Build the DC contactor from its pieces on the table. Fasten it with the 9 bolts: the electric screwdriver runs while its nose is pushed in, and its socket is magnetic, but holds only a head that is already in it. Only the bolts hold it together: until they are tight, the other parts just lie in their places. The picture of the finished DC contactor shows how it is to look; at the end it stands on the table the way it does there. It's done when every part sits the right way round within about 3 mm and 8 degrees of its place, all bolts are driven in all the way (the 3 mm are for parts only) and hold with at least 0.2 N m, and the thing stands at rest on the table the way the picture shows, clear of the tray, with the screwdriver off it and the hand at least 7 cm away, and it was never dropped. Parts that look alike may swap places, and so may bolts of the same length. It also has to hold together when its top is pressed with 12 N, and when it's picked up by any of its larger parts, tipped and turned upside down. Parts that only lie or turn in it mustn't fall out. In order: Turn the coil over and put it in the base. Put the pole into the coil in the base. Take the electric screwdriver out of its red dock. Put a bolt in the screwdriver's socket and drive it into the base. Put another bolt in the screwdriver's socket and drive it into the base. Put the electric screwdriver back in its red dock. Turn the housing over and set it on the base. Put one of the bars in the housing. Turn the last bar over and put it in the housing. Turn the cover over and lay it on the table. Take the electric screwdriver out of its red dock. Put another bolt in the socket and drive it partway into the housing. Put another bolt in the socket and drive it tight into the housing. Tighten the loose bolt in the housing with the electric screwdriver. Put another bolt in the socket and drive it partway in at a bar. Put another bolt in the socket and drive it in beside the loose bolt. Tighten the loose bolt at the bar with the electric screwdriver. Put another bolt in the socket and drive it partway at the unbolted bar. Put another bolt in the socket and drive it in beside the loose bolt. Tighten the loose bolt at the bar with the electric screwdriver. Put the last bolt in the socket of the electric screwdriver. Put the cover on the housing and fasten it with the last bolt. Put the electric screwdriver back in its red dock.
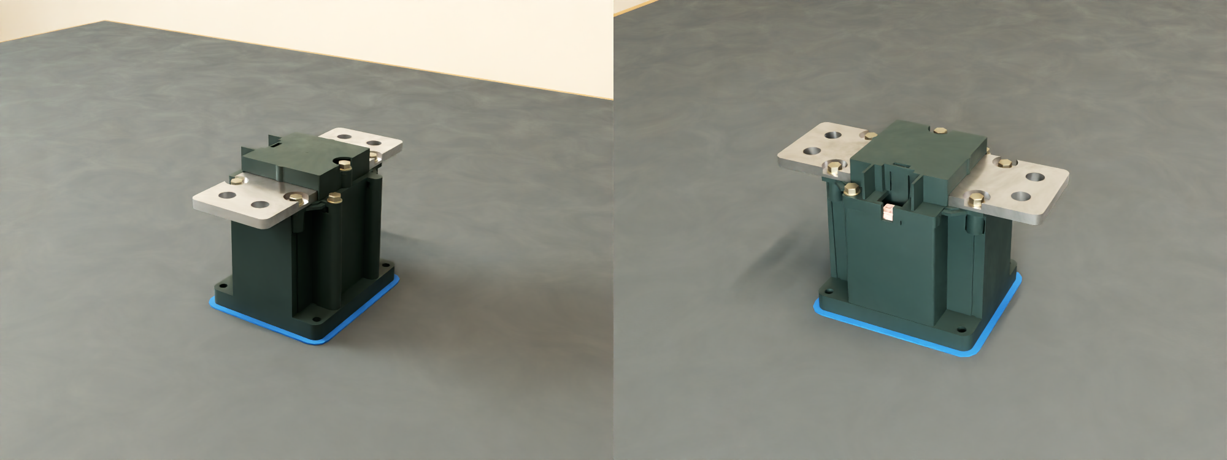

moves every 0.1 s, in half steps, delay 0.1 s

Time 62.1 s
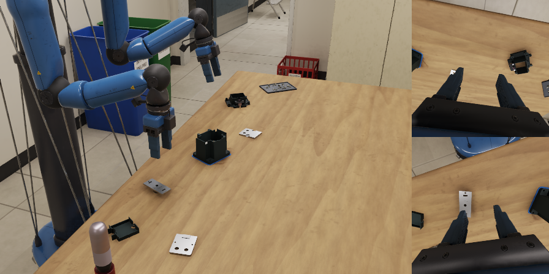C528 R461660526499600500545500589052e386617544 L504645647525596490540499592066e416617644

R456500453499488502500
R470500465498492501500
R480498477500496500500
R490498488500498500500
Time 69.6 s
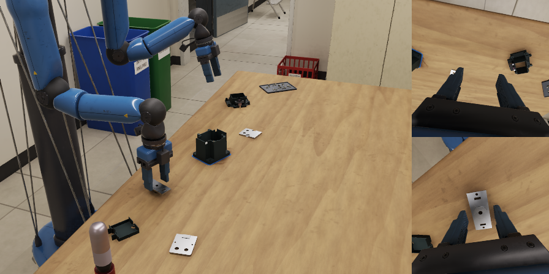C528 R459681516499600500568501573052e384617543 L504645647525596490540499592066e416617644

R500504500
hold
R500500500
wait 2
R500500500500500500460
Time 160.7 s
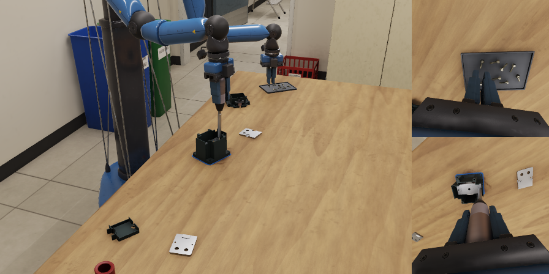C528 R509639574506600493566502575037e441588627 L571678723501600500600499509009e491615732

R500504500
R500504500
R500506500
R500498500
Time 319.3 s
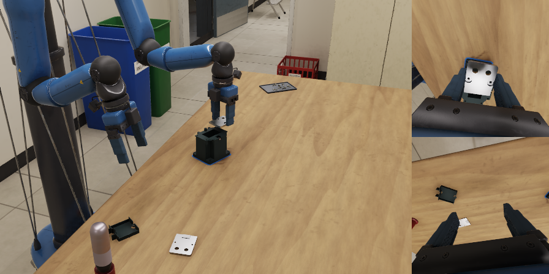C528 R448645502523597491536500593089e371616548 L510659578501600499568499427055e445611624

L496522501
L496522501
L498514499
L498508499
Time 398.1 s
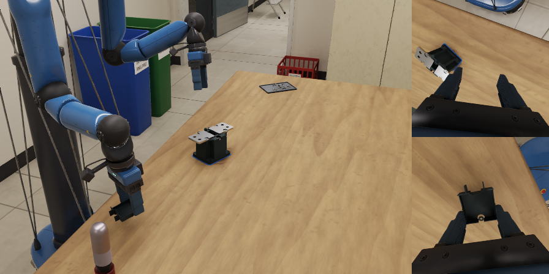C528 R448672482511599509437500577059e387617535 L491645618507594468524530592075e413617643

R517462591527476466500 L474496456467484535500
R519462595529476464500 L476496455466484540500
R517462595529476464500 L476496455468484539500
R517460595529476464500 L476494455470484539500
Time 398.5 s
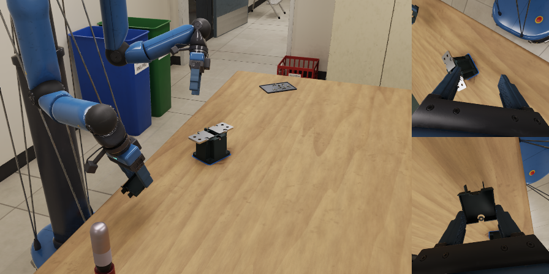C528 R452662504534588535423504564059e378617544 L484644607485580441498559581075e416617642

R517460595529478464500 L474492458471486540500
R514458594529476464500 L475492460469486543500
R514458594529476464500 L478492461471486542500
R514458594529476464500 L480492462473488542500
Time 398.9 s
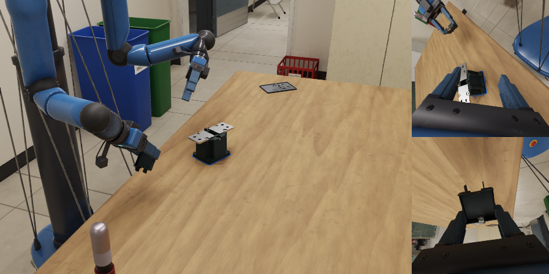C528 R455654522545570555416513552059e374617549 L479643599472560425472570566075e417617642

R514456594529476464500 L480490462472488544500
R514456592529476464500 L480488462472488544500
R509458591529476466500 L478490463474490544500
R507460592529478466500 L480490462476492543500
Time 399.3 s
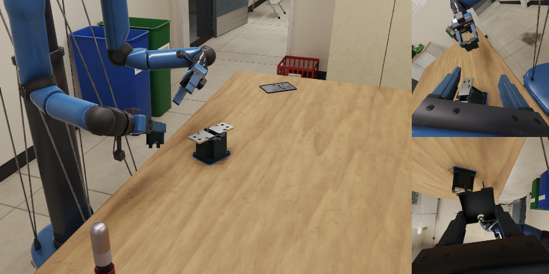C528 R458644543549543576413527540059e370616551 L475641591464531412443567547075e417617642

R508460587527478465500 L482492462480494536500
R506460580525478467500 L482494462484494528500
R506466567523482472500 L484494461487496521500
R506474553518486478500 L484496463491498513500
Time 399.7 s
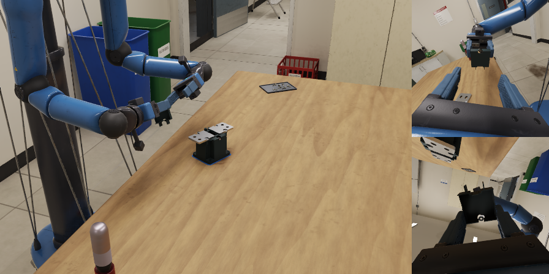C528 R460635562541514590415542532059e367616550 L470639582463506407423554534075e415617643

R504482539512490486500 L486498469
R503490524508494491500 L490500474
R501496510 L494500481
L496500489
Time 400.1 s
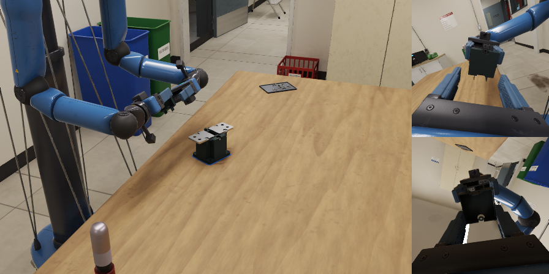C528 R461631571534500594418550530059e368616547 L467639574464500407420551531075e414617644

hold
hold
hold
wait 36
L497500497501498502500
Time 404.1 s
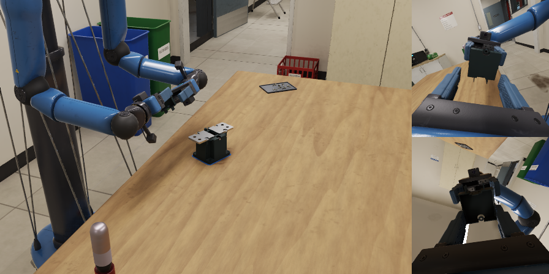C528 R461631571534500594418549530059e368616547 L467639573464501407420551531075e413617644

L494500494
L490500488
L490500486501500502500
L492500488
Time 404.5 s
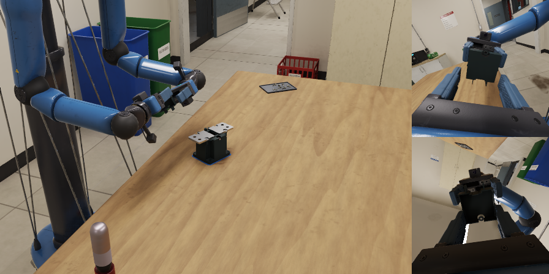C528 R461631571534500594418550530059e368616547 L465639571465500406419550531075e412617644

L495500491
L498500494
hold
hold
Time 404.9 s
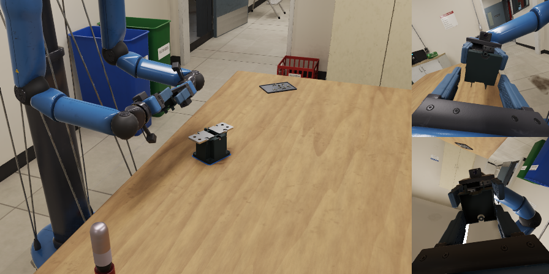C528 R461631571534500594418549530059e368616547 L465639569465500406419550531075e412617644

hold
L500500500500500500460
L500500500500500500460
L500498500500500500460
hold
L500500500500500500460
L500500500500500500490
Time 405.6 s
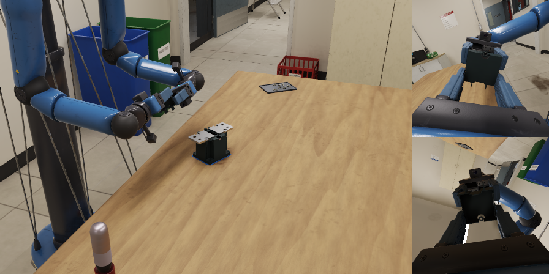C528 R461631571535500594419550530059e368616547 L465639569465500406419550531059e412617645

L500500500500500500490
L500500500500500500490
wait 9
R498498501500500500518
hold
hold
hold
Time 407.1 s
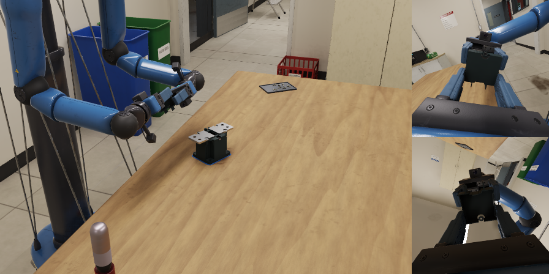C528 R460631571535500594419550530061e367616547 L465639569464500407419550531059e412617644

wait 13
R500500500
hold
hold
hold
hold
hold
R498500492 L502500506
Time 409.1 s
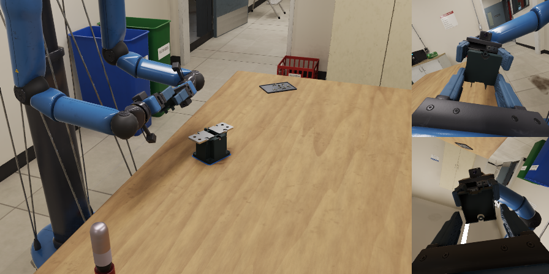C528 R460631571535500594419550530077e368616547 L465639569465500406419550531059e412617644

R495500483 L506500513499500496500
R491502469497500505500 L513502521498502488500
R488504460495500512500 L520502530500506479500
R485506452492502521500 L525502534501510468500
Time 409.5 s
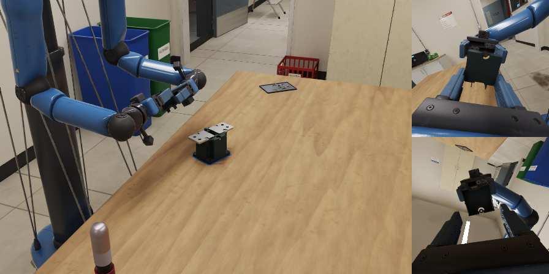C528 R458632565535503594417547529077e369616548 L468640574463503407424557532059e414617643

R485510446487502531500 L530504535501514456500
R487514445484506543500 L535508533503516447500
R491516450482510550500 L539510532503516443500
R494514454480512550500 L541512531508518443500
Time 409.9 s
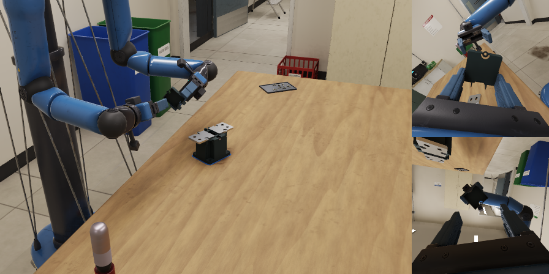C528 R456634553535525590407523530077e371616549 L475641582457520412455580540059e422617642

R496514453478516551500 L543518531513518446500
R495514451478522551500 L545524530518516450500
R493514450479526548500 L545528532524514455500
R492514448481530546500 L547530536527514458500
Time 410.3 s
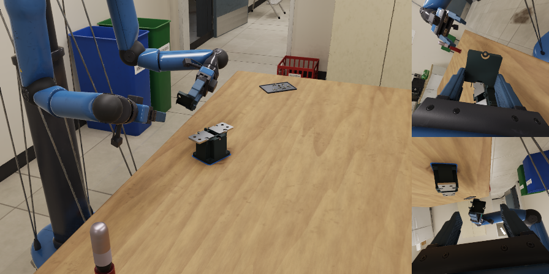C528 R454637542534552578410493544077e374617548 L485646589459547422494584554059e430617641

R492514448480532544500 L547532536529514460500
R491514450479536542500 L547532536532516461500
R491512450478540538500 L547530538533516463500
R491512450480542536500 L550528539533516465500
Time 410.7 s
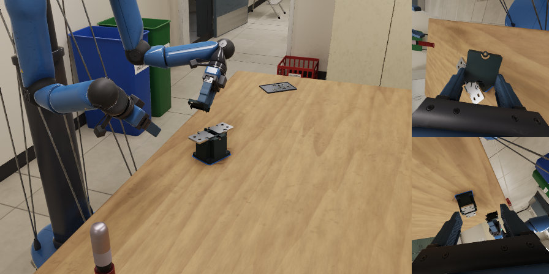C528 R453640532533572562429476566077e374617547 L495653596468572438521569569059e434616641

R492512452478544532500 L549528537533518465500
R491512450480548529500 L550532539533520465500
R490510449480550525500 L548536540533522465500
R491508450480550523500 L550540541533524465500
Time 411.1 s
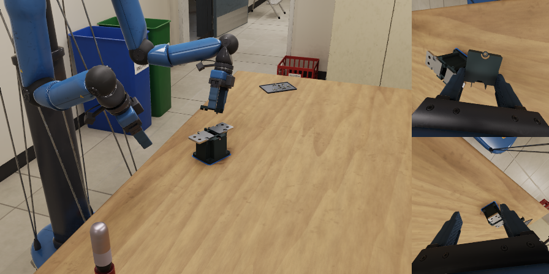C528 R450643519531589534468476592077e373617548 L507661606485593465550537578059e438615639

R492508452479552521500 L555544542532526467500
R492508452480554517500 L552544539527524471500
R494506452481554512500 L544540533523520474500
R493504458482548510500 L530530524517514480500
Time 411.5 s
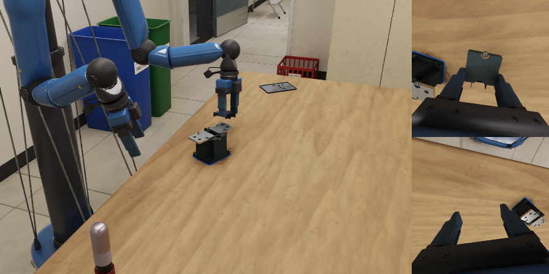C528 R449645510528596510506488599077e372617548 L517669613501599485568511573059e439615638

R493504464485540507500 L519520515510510486500
R494504473489530504500 L511512507
R497502482492520502500 L502504501501502498500
R500500492496510501500
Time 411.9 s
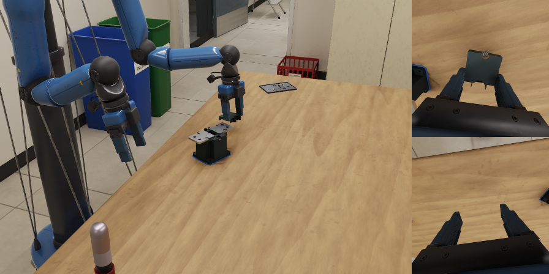C528 R448646503524597493533499594077e371616548 L521673616508599492573500568059e439615638

R499500498498504501500
R500500500 L500498500
hold
hold
L500500500
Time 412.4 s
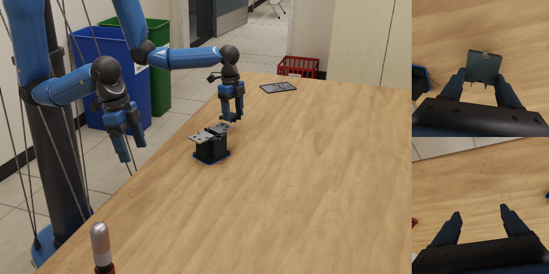C528 R448646502523597491537500593077e371616548 L521673616508599492573499568059e439615638

L500504500
L502508499
L501514498500498500500
L499520498
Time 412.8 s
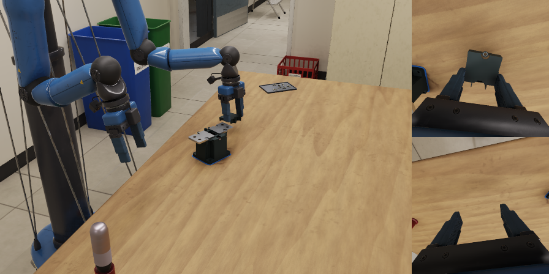C528 R448646502523597491536500593077e371616548 L522674616509599492573499568059e439615638

L499524498
L500526500
L500520500
L500512500
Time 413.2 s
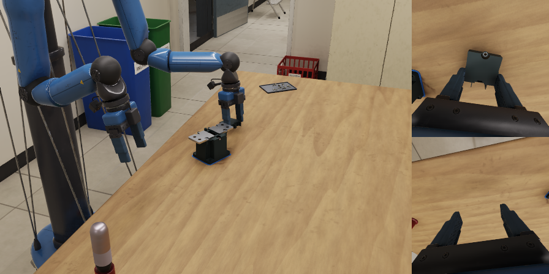C528 R448646502523597491536500593077e371616548 L522680616508599492573499569059e440615638

hold
hold
L498500501
hold
hold
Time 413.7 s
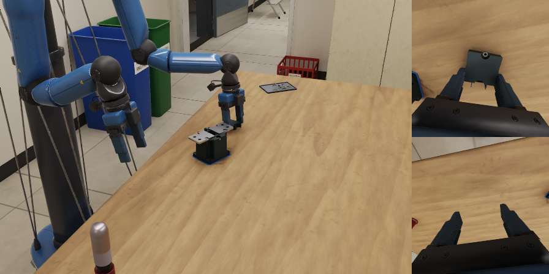C528 R448646502523597491536500593077e371616548 L521681616508599492573499569059e439615638

L500502500
L500504500
L501506502
L501508502
